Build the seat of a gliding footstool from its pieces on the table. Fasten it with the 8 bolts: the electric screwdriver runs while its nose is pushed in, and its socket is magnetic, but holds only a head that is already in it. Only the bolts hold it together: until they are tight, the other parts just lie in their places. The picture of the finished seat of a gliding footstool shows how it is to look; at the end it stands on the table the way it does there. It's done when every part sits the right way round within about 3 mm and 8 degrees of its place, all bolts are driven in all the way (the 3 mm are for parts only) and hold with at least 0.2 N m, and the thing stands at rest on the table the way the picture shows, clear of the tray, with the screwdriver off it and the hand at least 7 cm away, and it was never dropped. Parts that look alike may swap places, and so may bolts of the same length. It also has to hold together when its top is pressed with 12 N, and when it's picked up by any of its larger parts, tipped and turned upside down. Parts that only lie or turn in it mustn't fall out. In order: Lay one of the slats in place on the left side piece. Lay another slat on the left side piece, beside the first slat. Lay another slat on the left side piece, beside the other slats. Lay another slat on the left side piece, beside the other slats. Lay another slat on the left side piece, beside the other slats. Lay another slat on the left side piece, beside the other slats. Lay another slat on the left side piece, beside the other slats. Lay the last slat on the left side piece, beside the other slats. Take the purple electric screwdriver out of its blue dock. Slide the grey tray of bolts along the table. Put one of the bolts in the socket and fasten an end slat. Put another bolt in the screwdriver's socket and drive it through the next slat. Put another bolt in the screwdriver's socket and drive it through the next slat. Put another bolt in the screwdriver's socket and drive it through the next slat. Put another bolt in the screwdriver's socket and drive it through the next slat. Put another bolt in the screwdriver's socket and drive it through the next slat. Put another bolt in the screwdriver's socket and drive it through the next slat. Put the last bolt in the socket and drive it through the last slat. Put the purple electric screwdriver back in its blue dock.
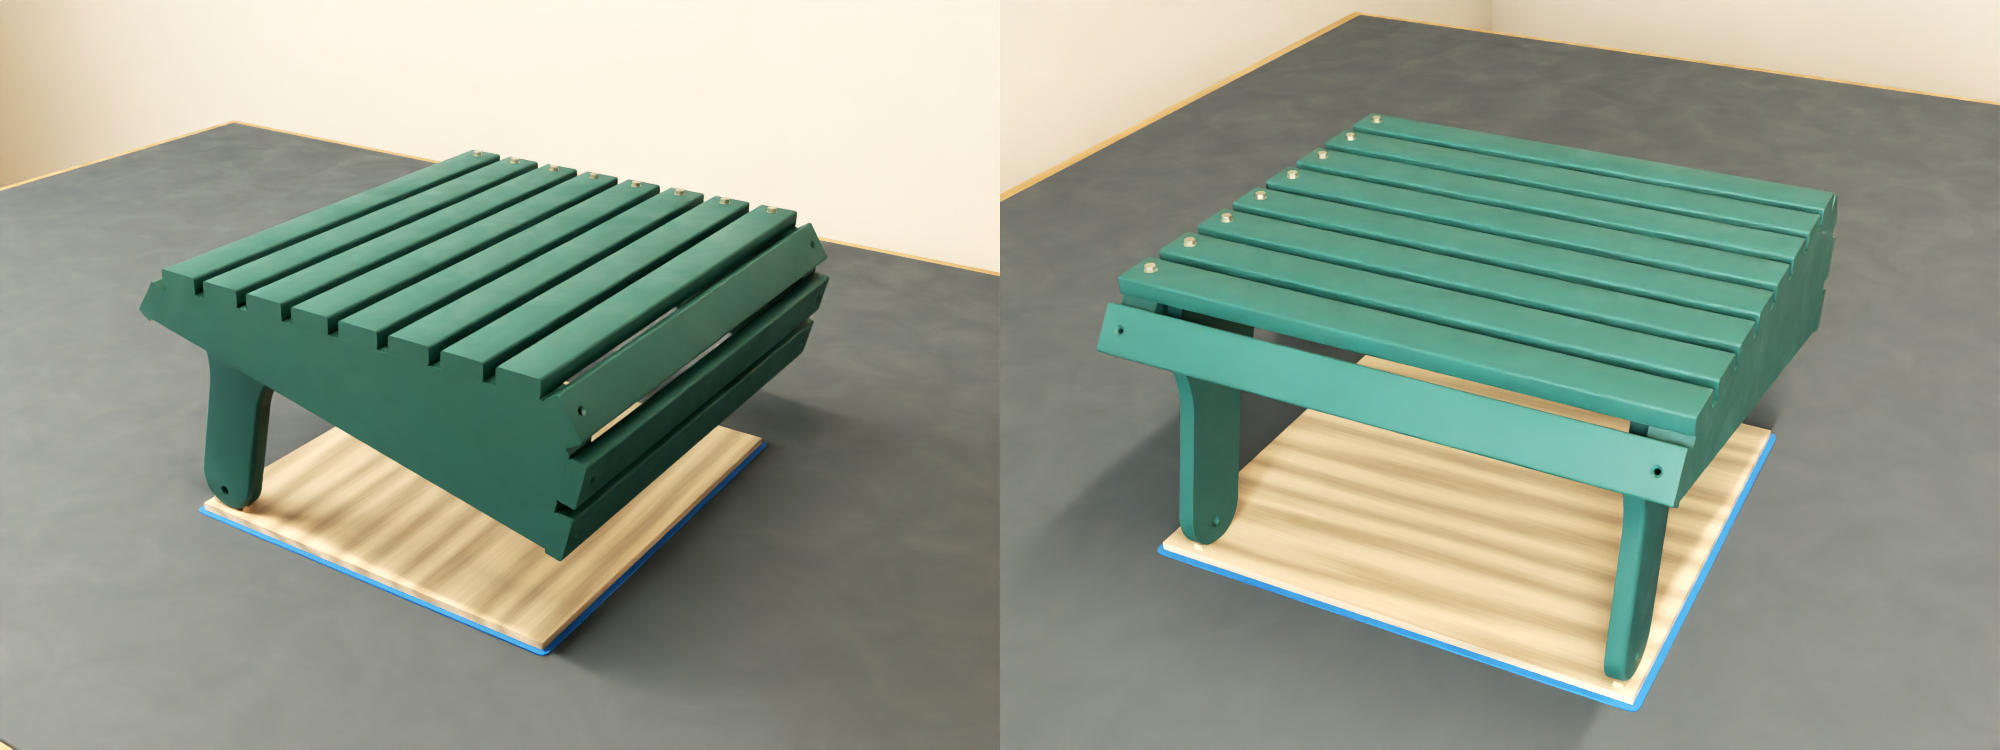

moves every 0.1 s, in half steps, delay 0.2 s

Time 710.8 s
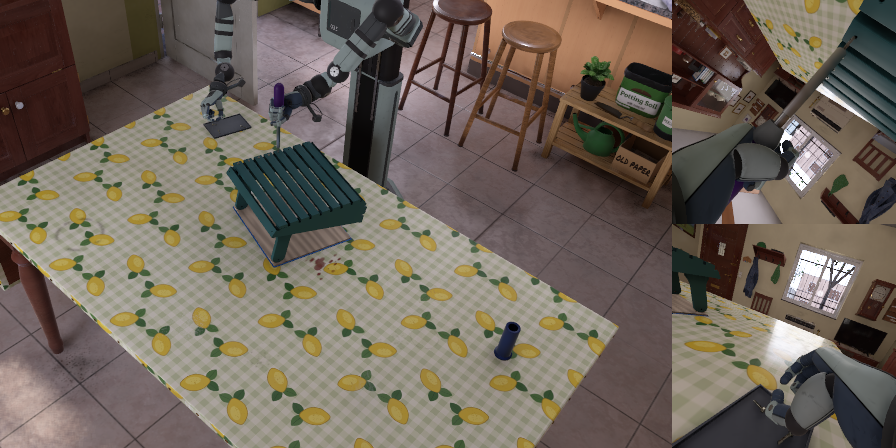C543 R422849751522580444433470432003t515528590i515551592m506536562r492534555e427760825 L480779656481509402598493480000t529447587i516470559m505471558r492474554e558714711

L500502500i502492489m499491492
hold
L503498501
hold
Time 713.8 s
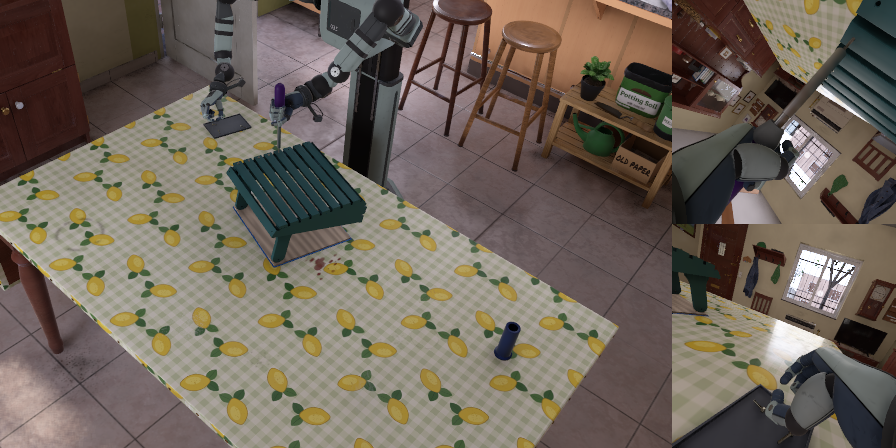C543 R422849751522580444433470432003t515528590i515551592m506536562r492534555e427760825 L481779656481509402598493480000t530447587i517470559m504471558r492473554e559714711

L502498499m501491491
L504500498
hold
L505500502
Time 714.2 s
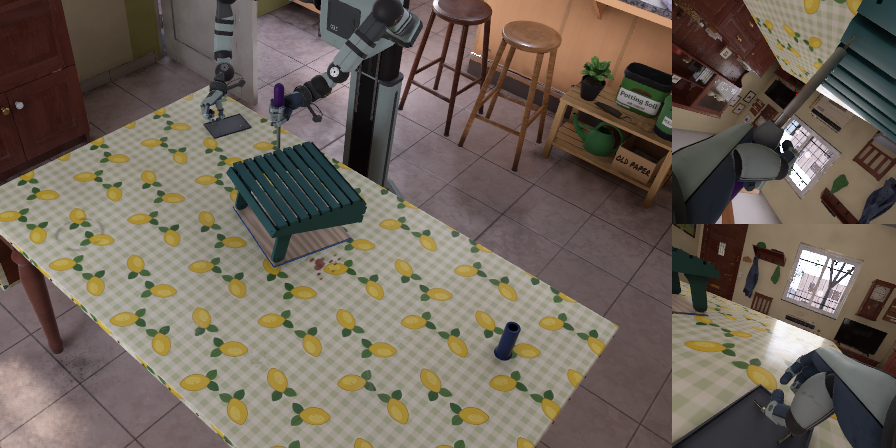C543 R422849751522580444433470432003t515528590i515551592m506536562r492534555e427760825 L481779656481509402598493480000t530447587i517470559m505471558r492473554e558714711

hold
L506500503
L505500504m499491492
L502500504
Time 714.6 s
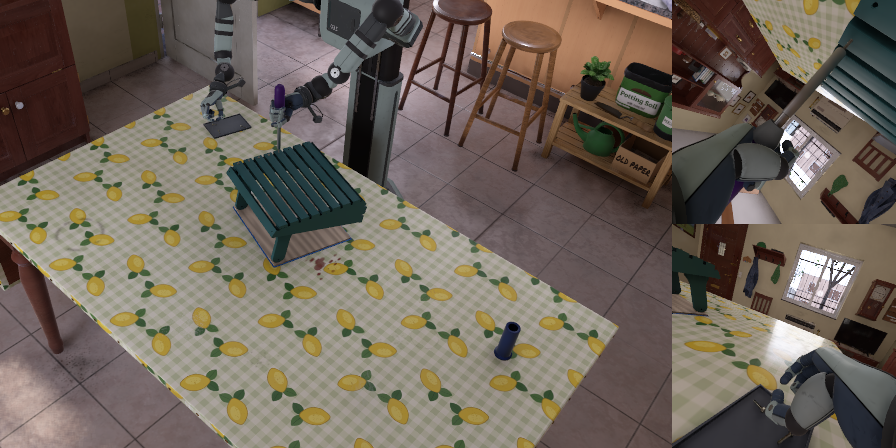C543 R422849751522580444433470432003t515528590i515551592m506536562r492534555e427760825 L481779656481509402598493480000t530447587i517470559m505471558r492473554e558714711

L499500503
hold
L498498501
L500498500
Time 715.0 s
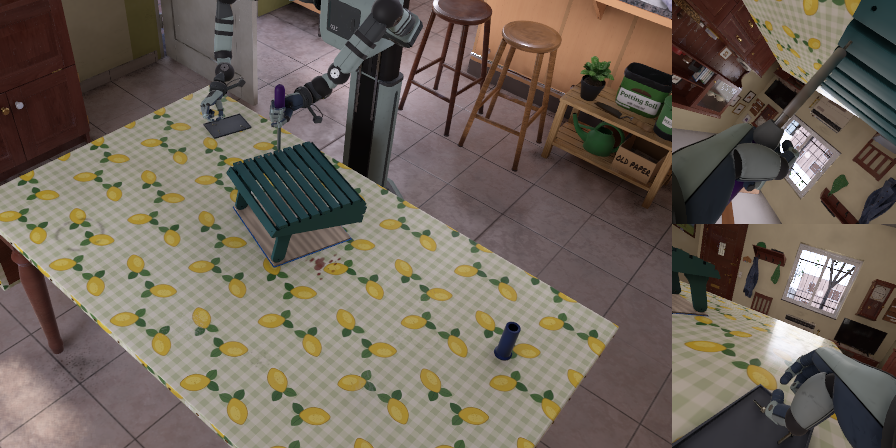C543 R422849751522580444433470432003t515528590i515551592m506536562r492534555e427760825 L481780656481509402598493480000t530447587i517470559m504471558r492473554e558715711

L504500498
hold
L506500499
L508500502
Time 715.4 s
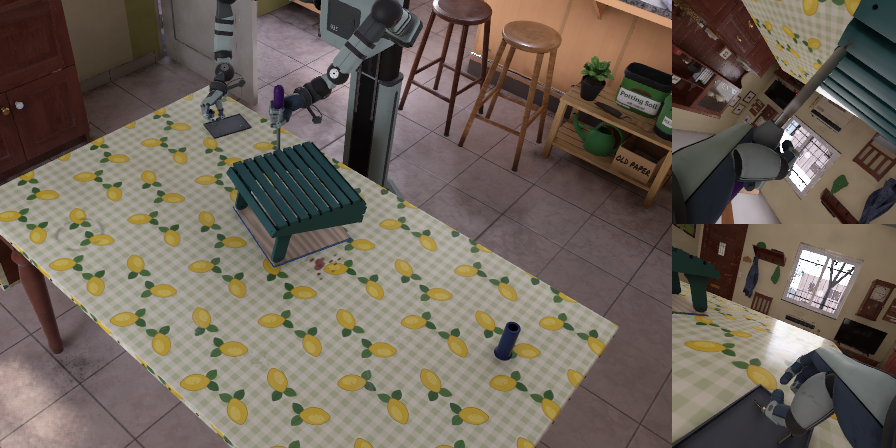C543 R422849751522580444433470432003t515528590i515551592m506536562r492534555e427760825 L481780656481509402598493480000t530447587i517470559m504471558r492473554e558715711

hold
L502498504
hold
L499500503
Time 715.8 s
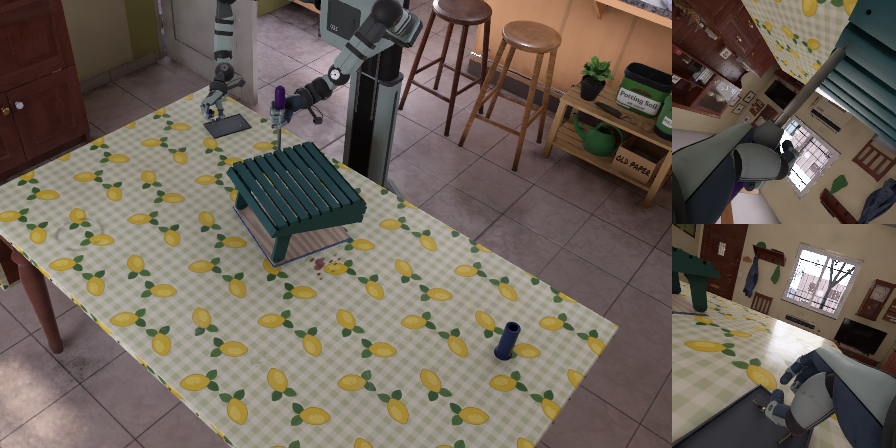C543 R421849751522580444433470432003t515528590i515551592m506536562r492534555e427760825 L481781656481509402598493480000t530447587i517470559m504471558r492473554e558715711

L501504502
L503506501m501491492
L503506501
L504510503
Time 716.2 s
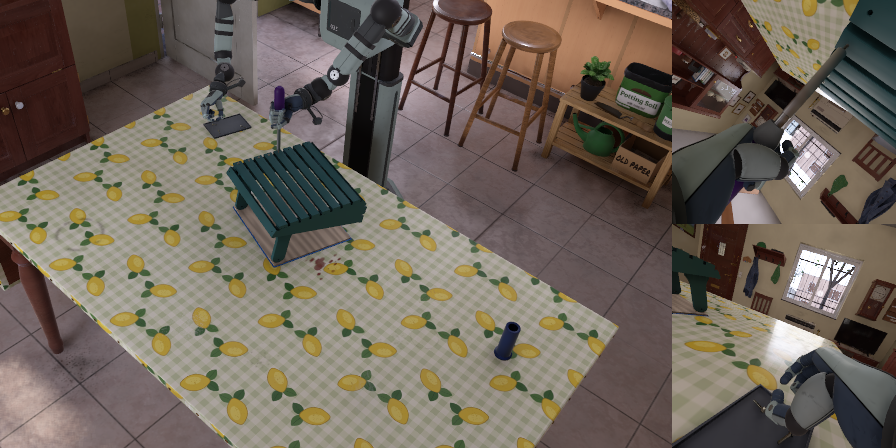C543 R422849751522580444433470432003t515528590i515551592m506536562r492534555e427760825 L481781656481509402598493480000t530447587i517470559m504471558r492473554e557716711

L503498501
hold
Lm500491491
hold
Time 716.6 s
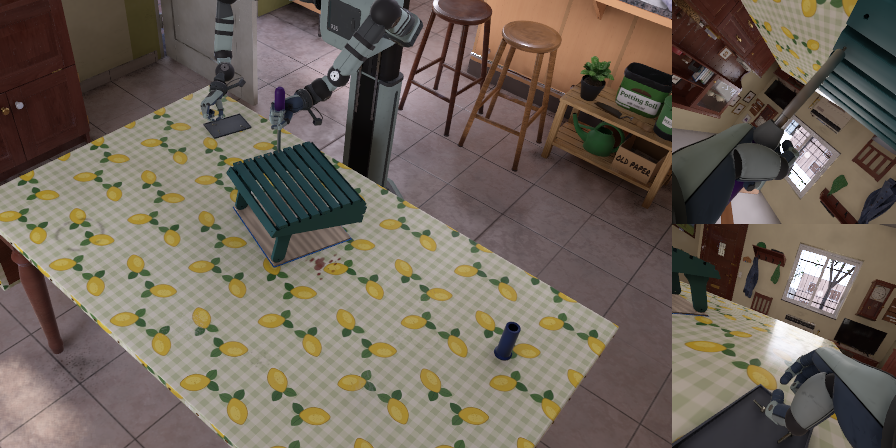C543 R422849751522580444433470432003t515528590i515551592m506536562r492534555e427760825 L481781656481509402598493480000t530447587i517470559m505471558r492473554e557716711

hold
Lm499491492
Li500492489
hold
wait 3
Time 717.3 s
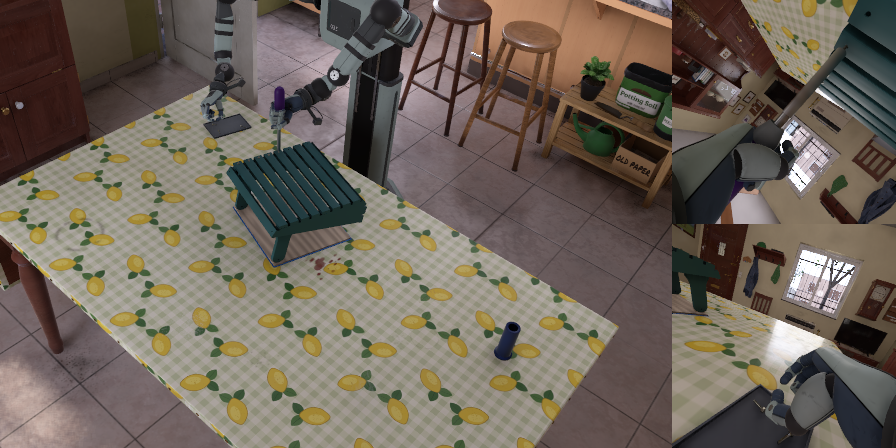C543 R422849751522580444433470432003t515528590i515551592m506536562r492534555e427760825 L481781656481509402598493480000t529447587i516470559m504471558r492473554e557716711

Li501492488
hold
L503500501
L503504501
L503508501i502492489
L503512501
Lm501491491
L503510501
L503510501
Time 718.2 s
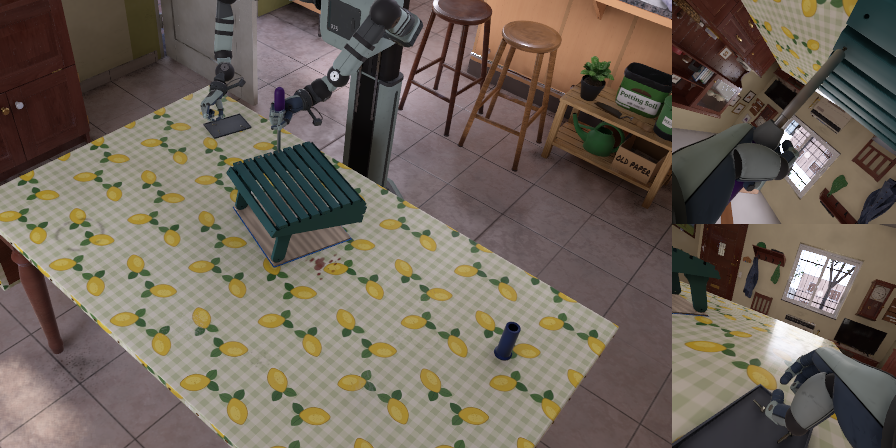C543 R422849751522580444433470432003t515528590i515551592m506536562r492534555e427760825 L481782656481509402598493480000t529447587i517470559m504471558r492473554e557716711

hold
hold
Lr500491489
hold
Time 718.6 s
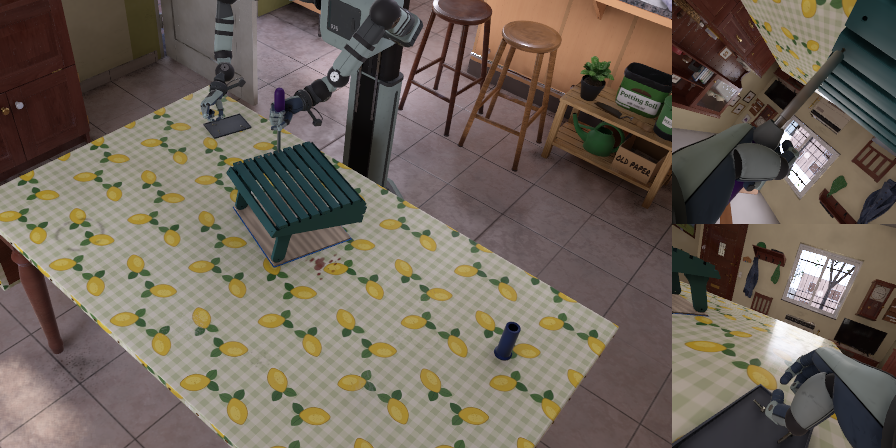C543 R422849751522580444433470432003t515528590i515551592m506536562r492534555e427760825 L481783656481510402598493480000t530447587i517470559m505471558r492473554e556716711

Lm500491492
hold
Le441488538
hold
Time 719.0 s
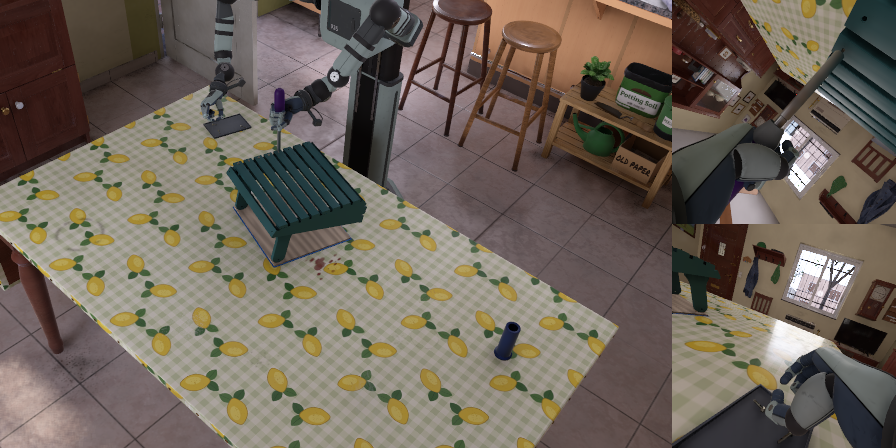C543 R422849751522580444433470432003t515528590i515551592m506536562r492534555e427760825 L481783656481510402598493480000t530447587i517470559m505471558r493473554e556716711

Li501492489
R502500499502500499500 Lm499491492
R507498496508500498500
R508500498515500494500
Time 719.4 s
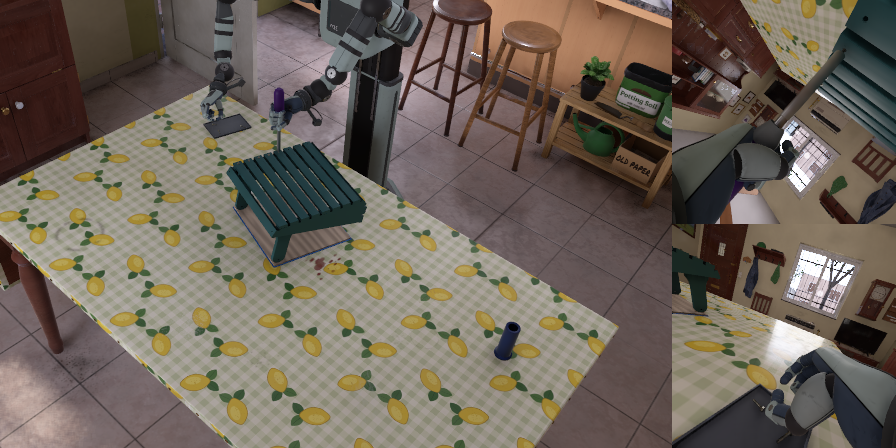C543 R421849751522580444433470432003t515528590i515551592m506536562r492534555e427760825 L481783656481510402598493480000t530447587i517470559m505471558r493473554e550714716

R509500500521502493500
R507500501528504494500 Lr499491489
R508498502534504495500 L504508503
R508498502536508499500
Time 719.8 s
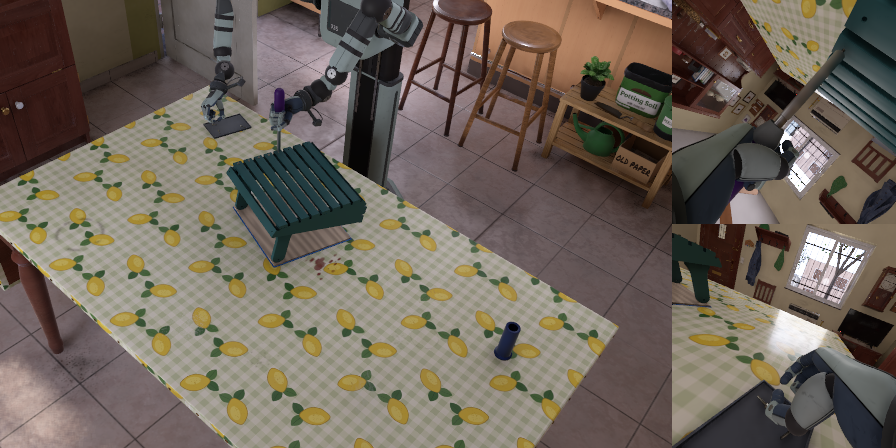C543 R423849751525585453431481430003t515528590i515551592m506536562r492534555e428755823 L481783656481510402598493480000t530447587i517470559m504471558r493473554e550714716

R507496501538510502500 L503508501m501491491
R508494498535514506500
R506492494533518510500
R505490493530520513500
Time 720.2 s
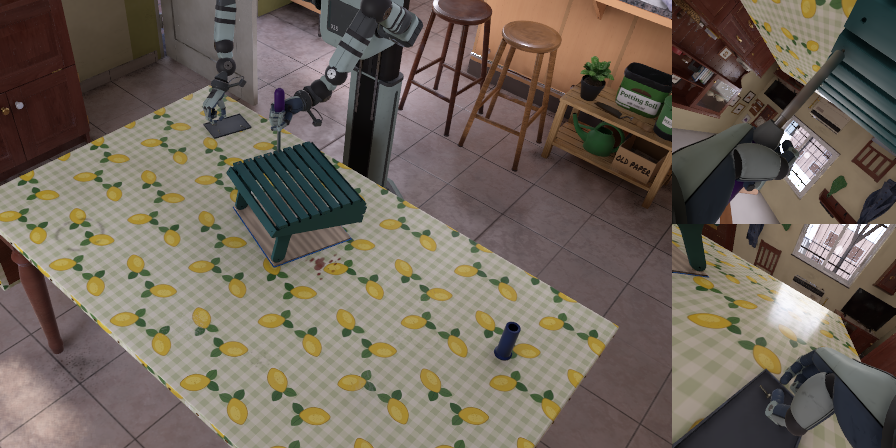C543 R424849752523594475427500432003t515528590i515551592m506536562r492534555e431744816 L481783656481510402598493480000t530447587i516470559m505471558r492473554e550714716

R503490489526522515500
R503494489523524517500 L504508503m500491492
R503496489518522517500
R503502494513520516500
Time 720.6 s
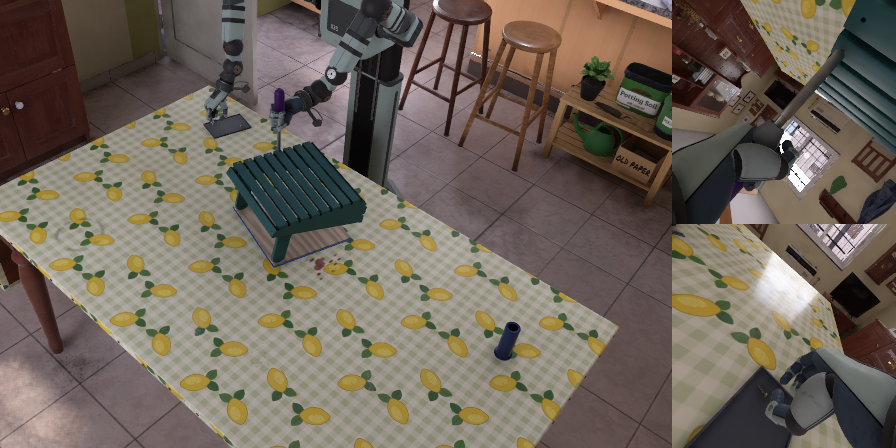C543 R424848750512599492417505444003t515528590i515551592m506536562r492534555e437737803 L481783656481510402598493480000t530447587i517470559m505471558r492473554e550714716

R503510496508516511500
R502520499507510508500
R500524500
R501522502
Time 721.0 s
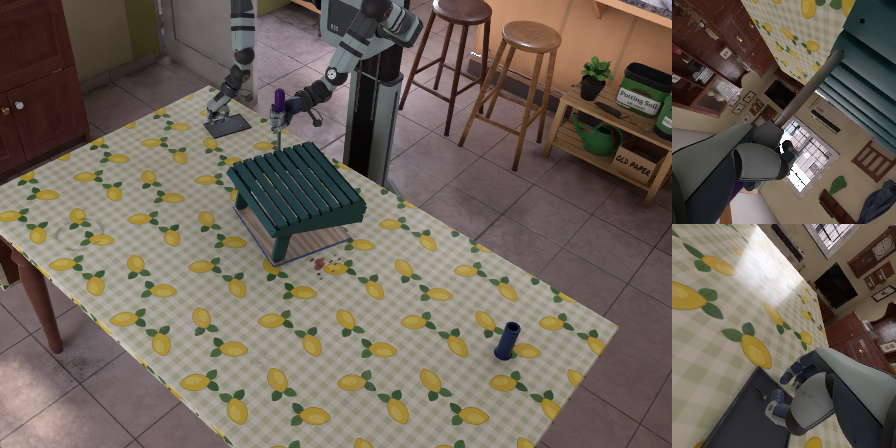C543 R424849749501600499411501455003t515528590i515551592m506536562r492534555e444739793 L481783656481510402598493480000t530447587i517470559m505471558r492473554e550714716

R501512502
hold
L501508502
hold
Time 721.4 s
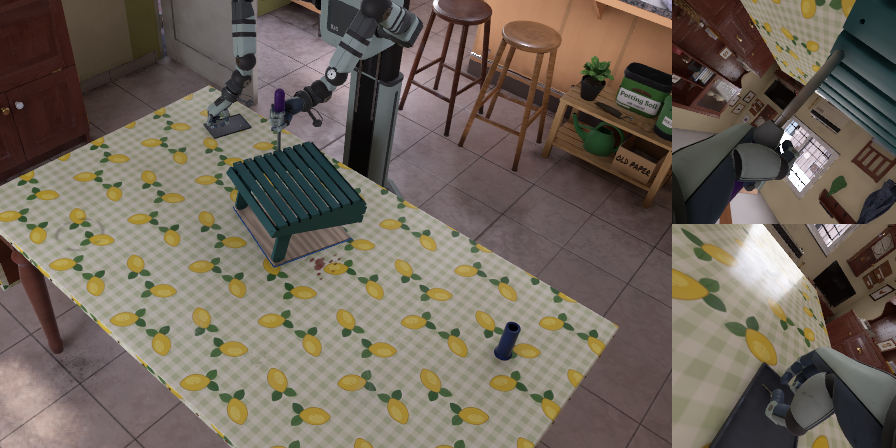C543 R424853749500600501410500456003t515528590i515551592m506536562r492534555e445743790 L481783656481510402598493480000t530447587i517470559m505471558r492473554e550714716

hold
hold
hold
hold
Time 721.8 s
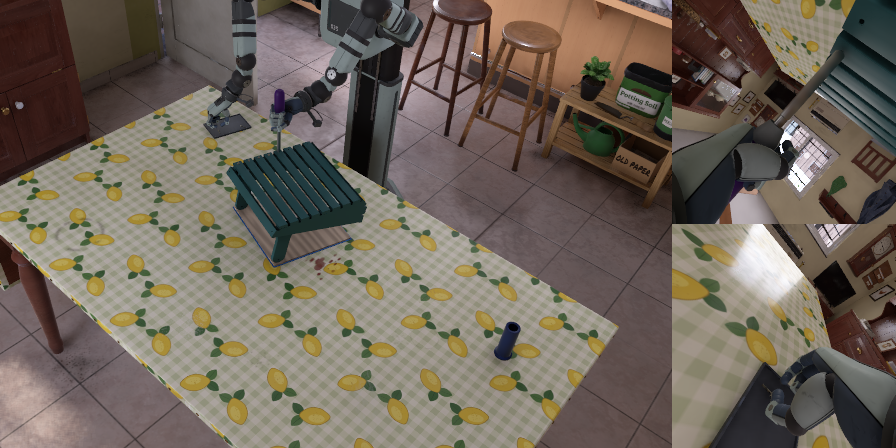C543 R425853749500600500410500456003t515528590i515551592m506536562r492534555e445743790 L481783656481510402598493480000t530447587i517470559m505471558r492473554e550714716

Lm499491492
L502508504
hold
hold
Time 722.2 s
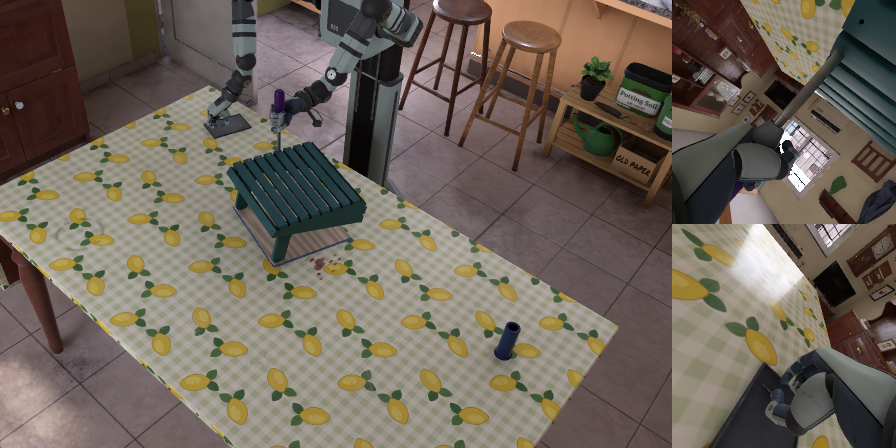C543 R424853749500600500410500456003t515528590i515551592m506536562r492534555e445743790 L481783656481510402598493480000t530447587i517470559m504471558r492473554e550714716

hold
hold
Lm501491492
hold
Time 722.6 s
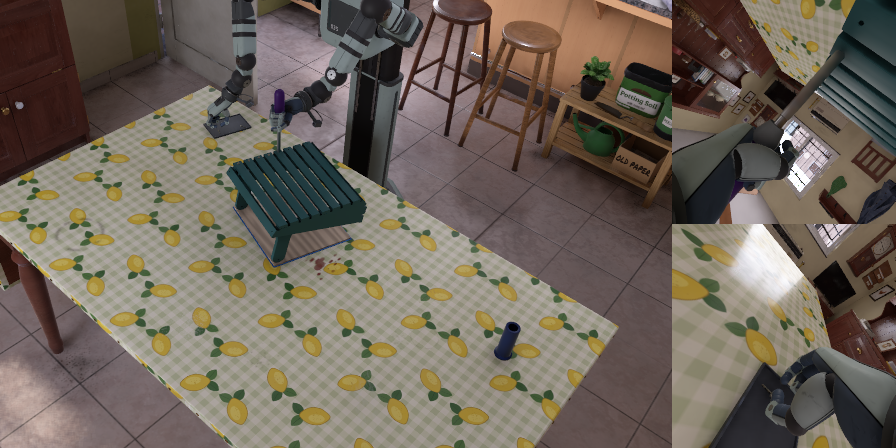C543 R424853749500600500410500456003t515528590i515551592m506536562r492534555e445743790 L481784656481510402598493480000t530447587i516470559m504471558r492473554e550714716

L503508501
hold
L502508504
hold
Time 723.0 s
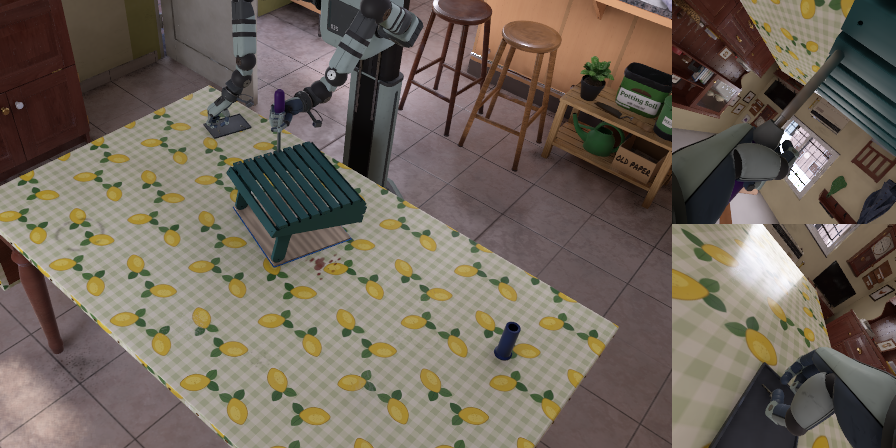C543 R424853749500600500410500456003t515528590i515551592m506536562r492534555e445743790 L481784655481510402598493480000t530447587i517470559m505471558r492473554e549714716

hold
hold
hold
hold
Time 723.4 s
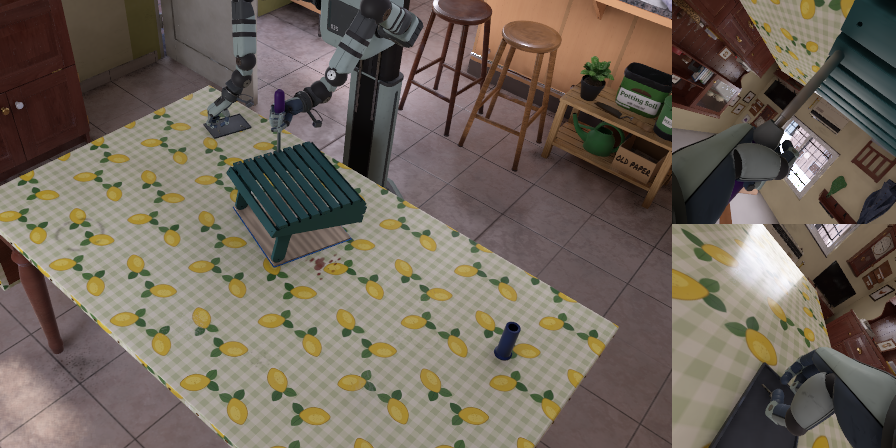C543 R424853749500600500410500456003t515528590i515551592m506536562r492534555e445743790 L481784656481510402598493480000t530447587i517470559m505471558r492473554e549714716

hold
L501508502
hold
hold
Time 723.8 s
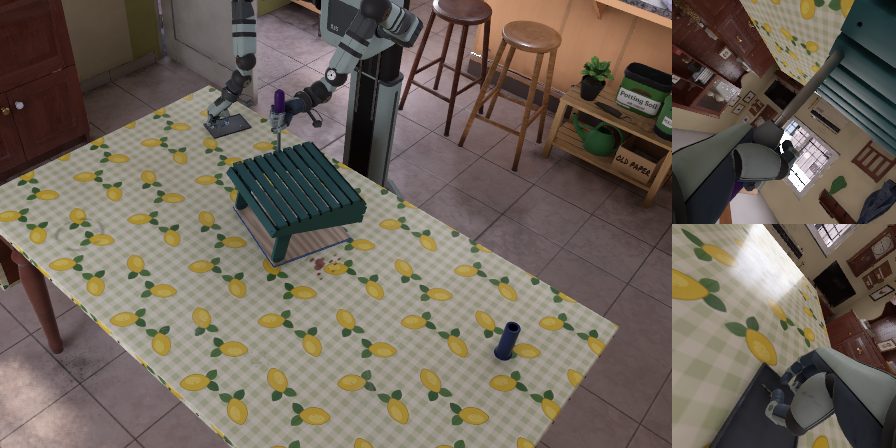C543 R424853749500600500410500456003t515528590i515551592m506536562r492534555e445743790 L481784656481510402598493480000t530447587i517470559m505471558r492473554e549714716

hold
L502508504
Lm499491492
hold
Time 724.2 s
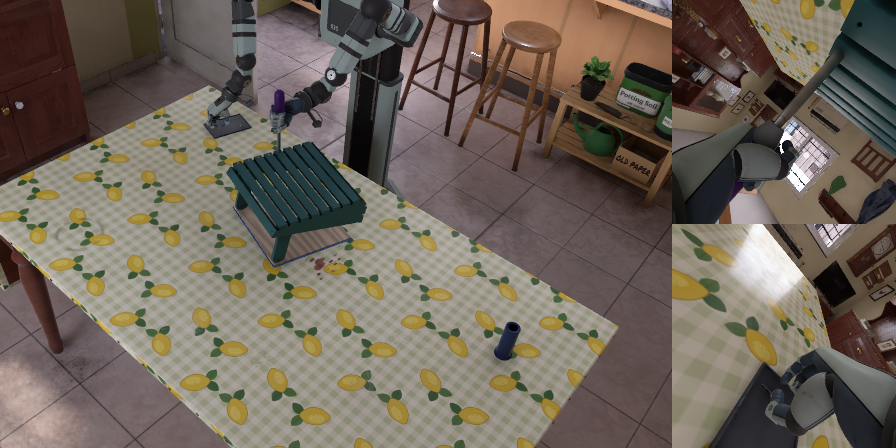C543 R424853749500600500410500456003t515528590i515551592m506536562r492534555e445743790 L481784656481510402598493480000t530447587i517470559m505471558r492473554e549715715

hold
hold
hold
hold
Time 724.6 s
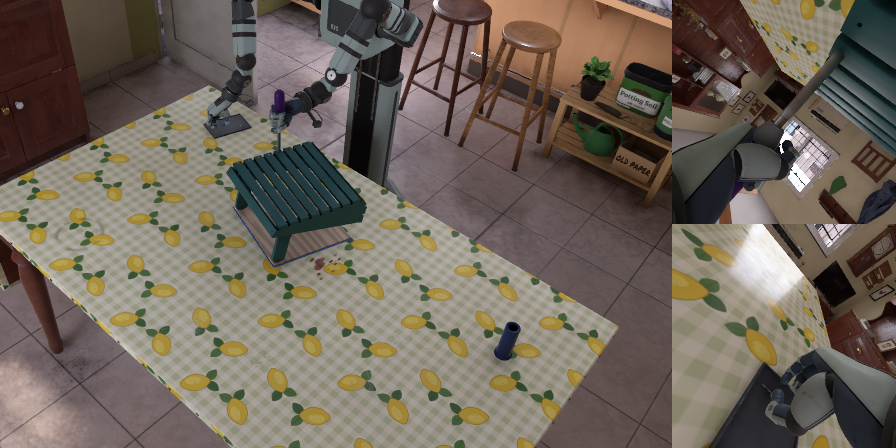C543 R424853749500600500410500456003t515528590i515551592m506536562r492534555e445743790 L481784656481510402598493480000t530447587i516470559m504471558r492473554e549715716

Lm501491492
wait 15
Lm499491492
hold
hold
hold
hold
Li502491490
Lm501491492
hold
R500500500500502500500
R498506501500506500500t500503499i500497499m500500499
R498514501500508500500t500507497i501494497m500500498r500500498
R500516500500506500500t501510495i502491495m500500497
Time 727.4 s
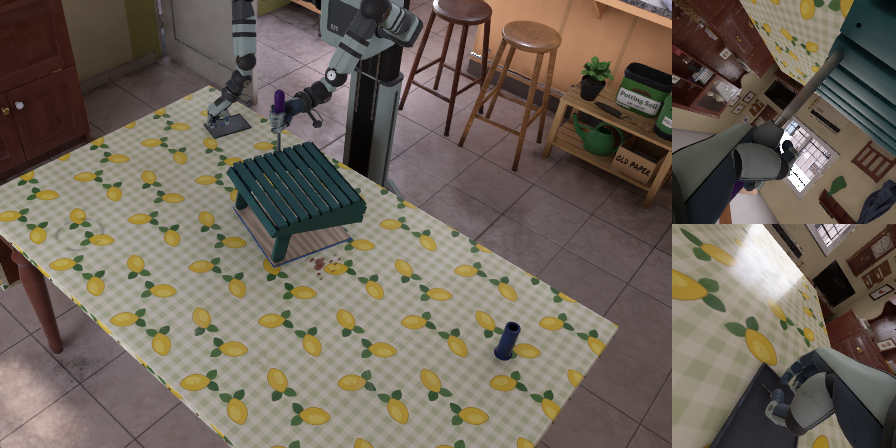C543 R424853749500600500410500457003t515528590i515551591m506536562r492534555e445743790 L481784656481510402598493480000t530447587i517470559m505471558r492473554e549715716

R500514500500504500500t500498501i500502501m500500501r500500501 Li501492489
R500512500
R501510502500502500500
R501508502
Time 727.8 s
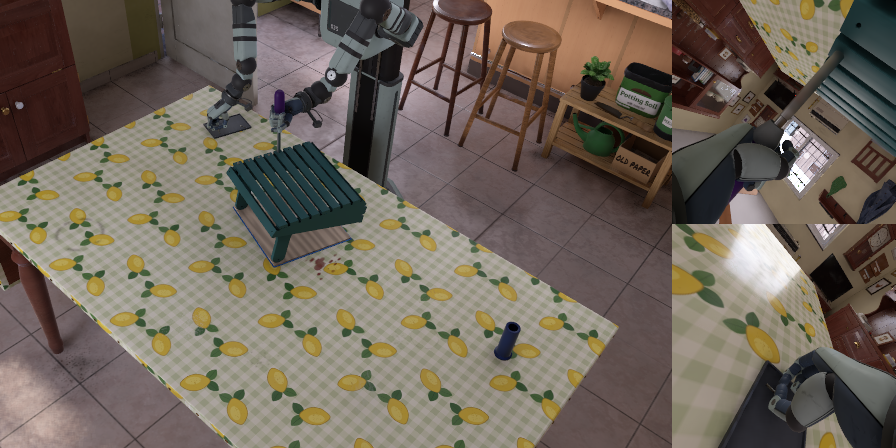C543 R424856749500600500408500461000t515533589i516547590m506536561r492534555e446746789 L481784656481510402598493480000t530447587i517470559m505471558r492473554e549715716

R501504502
R500506500
R498506501
R498508501
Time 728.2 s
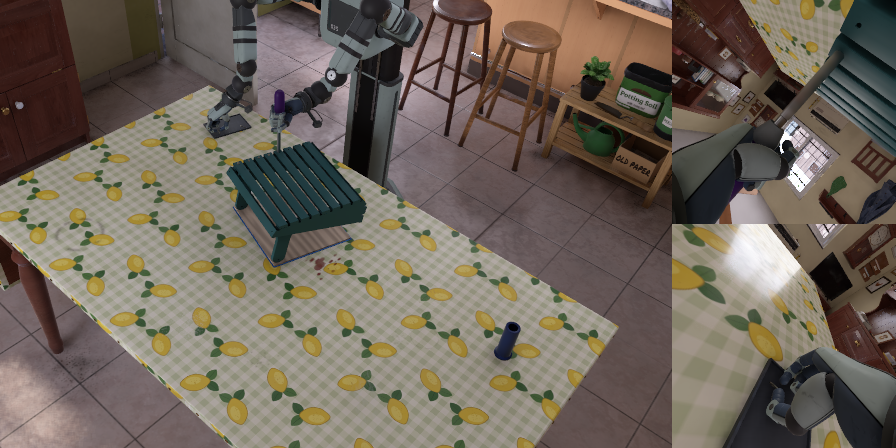C543 R424858749500600500408500461002t515529590i516550591m506536562r492534556e446748788 L481784656481510402598493480000t530447587i517470559m505471558r492473554e549715716

R501508502
hold
Ri499501501 L501508502m499491492
hold
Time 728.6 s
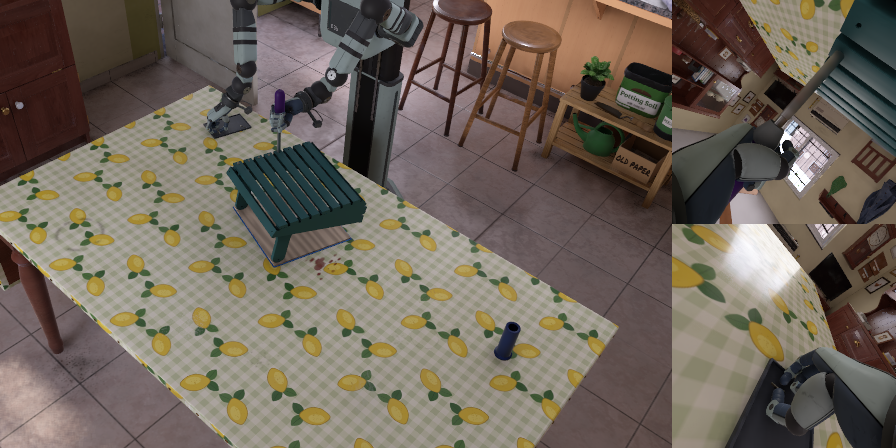C543 R424859749500600500408500461002t515529590i516549591m506536562r492534556e446749788 L481784656481510402598493480000t530447587i517470559m505471558r492473554e549715716

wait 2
Ri499501502
Ri500501501 Lr500491489
Rt500503499i500498500m500500499r500500499 Lm501491491
R502504504t501505498i501496498m500500497r500500497 L501510502
Rt501506498i501496498
Ri500497498m500500497 L501508502
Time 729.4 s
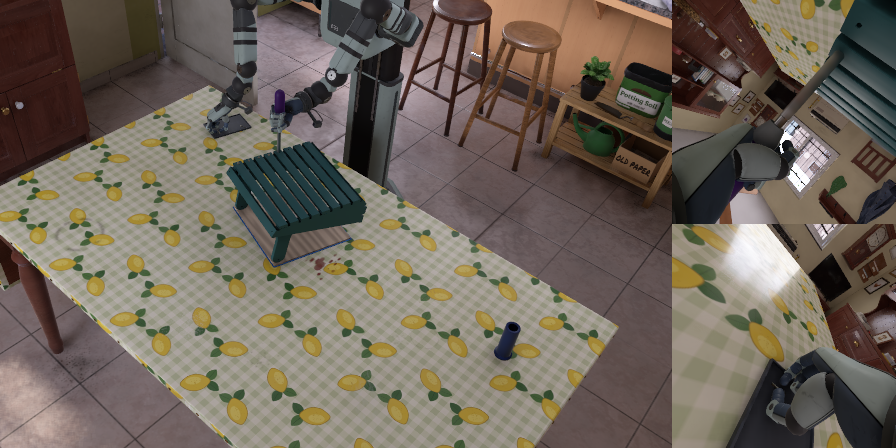C543 R424859749499600500408499461001t515529590i515549591m506536562r492534556e446749788 L481784656481510402598493480000t530447587i517470559m504471558r493473554e549715715

Rt500503499i500498499m500500497r500500498
R501500502t500501500i500499500r500500498
R501502502t500502500i500498500m500500497r500500498 Lm500491492
Rr500500498
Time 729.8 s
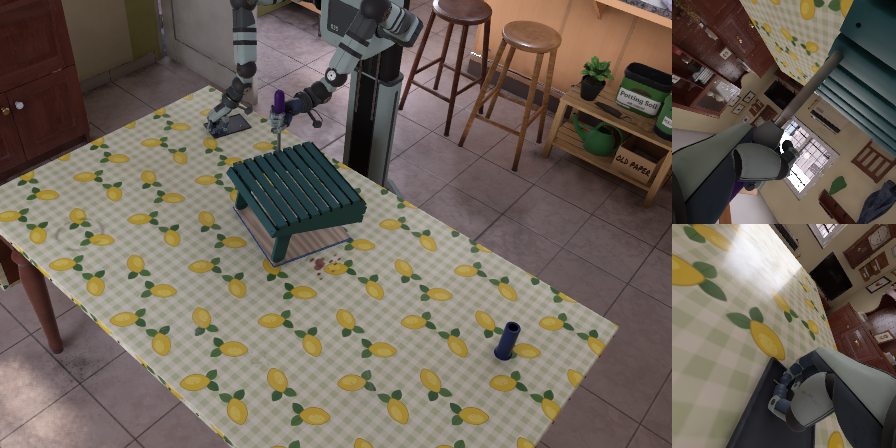C543 R424859749500600500408500461000t515534589i516546590m506536558r492534552e446749788 L481784655481510402598493480000t530447587i517470559m505471558r493473554e549715716

R501504502r500500498
Rm500501499r500501498
hold
hold
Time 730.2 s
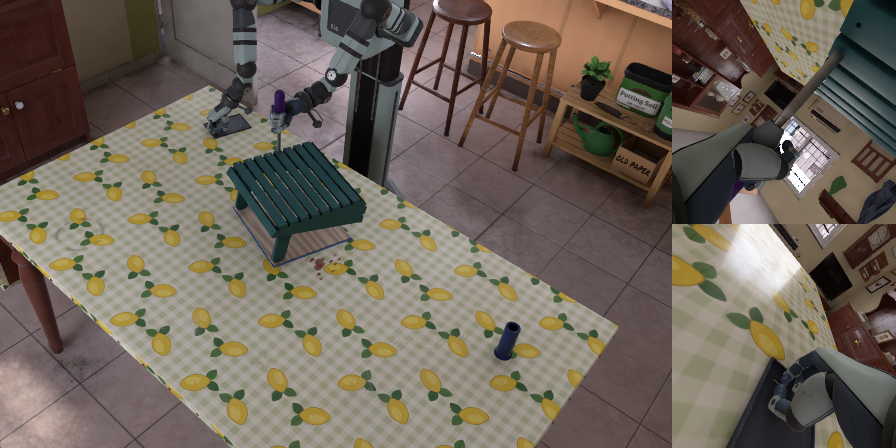C543 R424859749500600500408500461000t515534589i516546590m506536555r492534549e446749788 L481784656481510402598493480000t530447587i517470559m505471558r493473554e549715716

Lr499491489
R501502502m500500501
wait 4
Re512498489 Lm499491492
hold
L502504504
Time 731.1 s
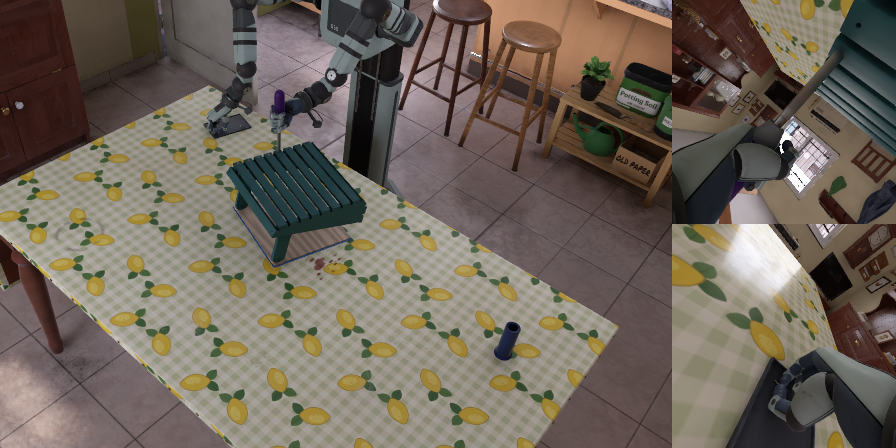C543 R424859749500600500408500461000t515534589i516546590m506537556r492535549e446749788 L481784656481510402598493480000t530447587i517470559m505471558r492473554e549715715

R501498502 L502500504
R501496502 L502496504
R500494500 L501492502m500491492
R500490500t500502499i501497499 L502488504
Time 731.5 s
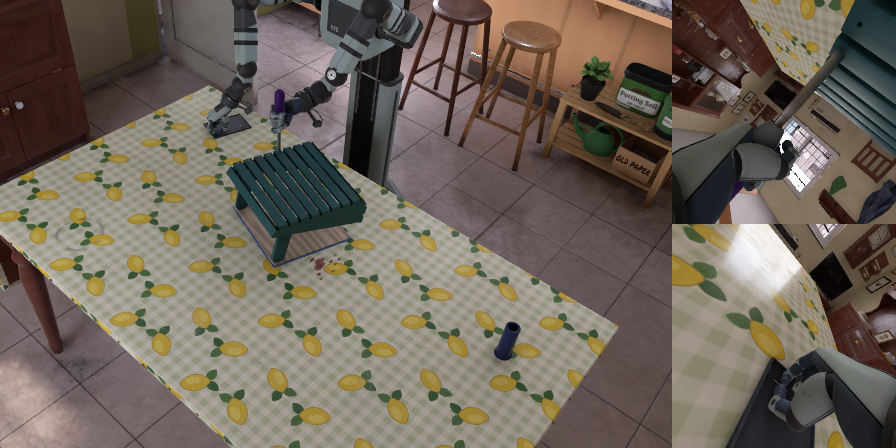C543 R424859749500600500408500461000t515534589i516546590m506537556r492535549e447748787 L481784656481510402598493480000t530447587i517470559m504471558r492473554e550715716

R501486502t500503499i501496499m500500499 L503482505i501492488
R502484504m500500498r500501499 L503476510
R502482504t500504498i500496498 L502480517m501491492
R502486504m500501498r500501499 L501486515
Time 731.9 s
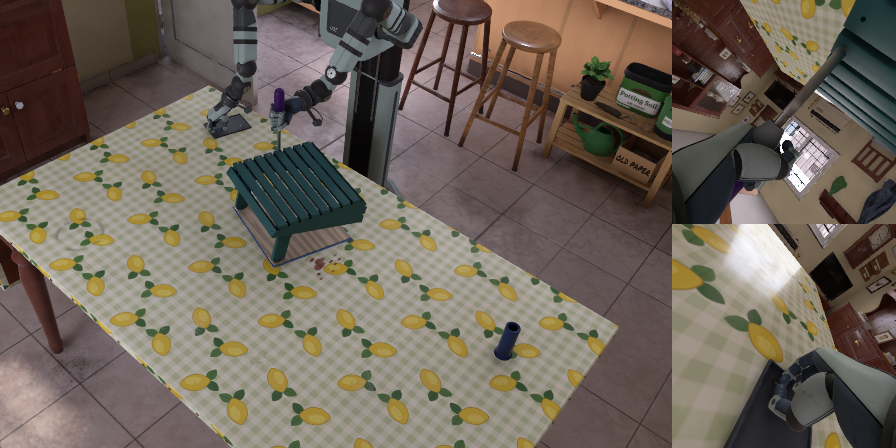C543 R424858749500600501408501461000t515534590i516545591m506537555r492535549e447747787 L481782656481509402598493480000t530447587i517470559m504471558r492473554e550713717

Rt500505498r500500499
R501498502
hold
hold
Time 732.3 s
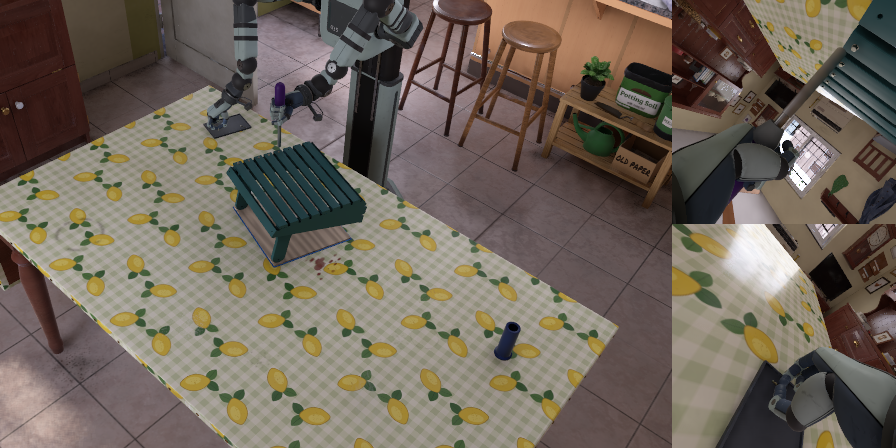C543 R424855749500600500408500461000t515534590i516545591m506538553r492536548e447744788 L481779658481509402598493480000t530447587i517470559m505471558r492473554e551711718

R501498502
hold
Lm499491491
L501498502
hold
Li501492489
Lm500491492
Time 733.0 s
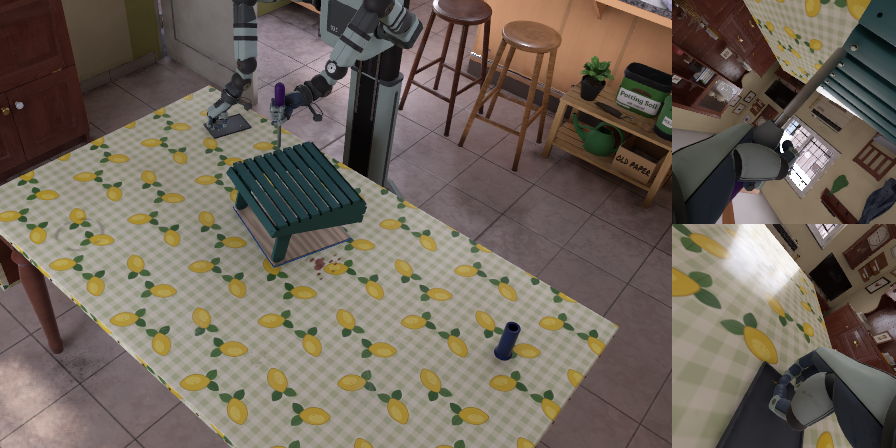C543 R424855749500600500408500461000t515535590i516545591m506538553r492536547e447744788 L481779658481509402598493480000t530447587i517470559m504471558r492473554e551711718

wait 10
Ri501495497
hold
Ri501494497
R502492504500504500500t501510494i502490493m500499501r500500501
R504486507502508499500t502515490i503486490
R505484509503516496500
R507488512504522495500i503485489m500500499r500500499
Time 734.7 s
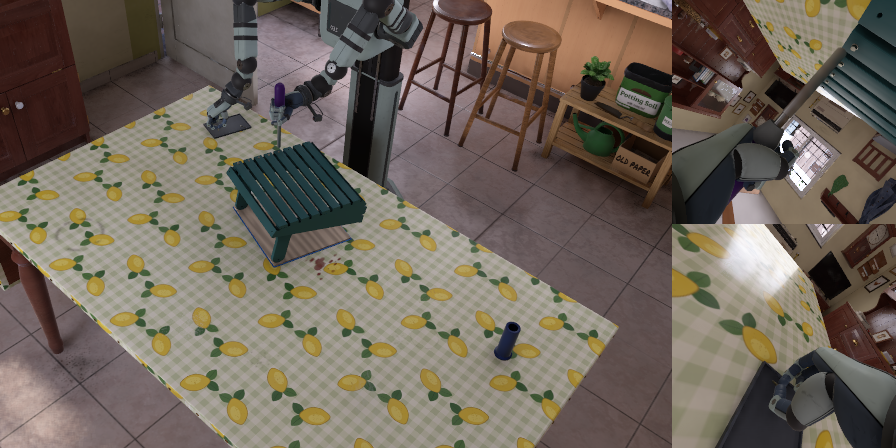C543 R424854749500600501407501463000t515535590i516545591m506538553r492536548e447744788 L481780658481509402598493480000t530447587i517470559m504471558r492473554e551711718

R507490517505526497500
R509492520506528499500
R510492522506530499500 Lm501491492
R510492527506532499500
